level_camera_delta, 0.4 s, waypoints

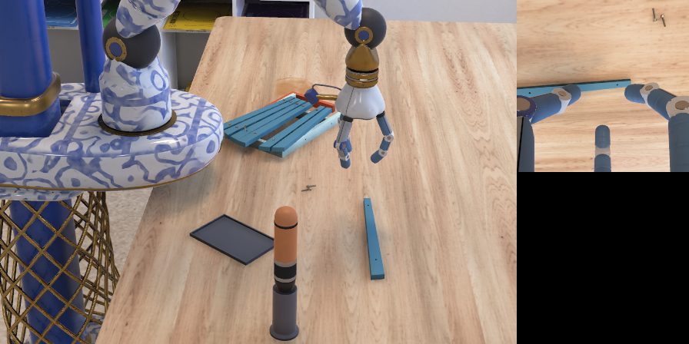R 186 762 1457, -1 100 1, 61 0 79, 54, tips 0 -35 146, 30 17 146, -31 17 147. Base. Camera 903, 0 48 88, 100 0 0

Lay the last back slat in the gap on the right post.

R530501422499489499499t500500500i500500500m500500500 B500500500
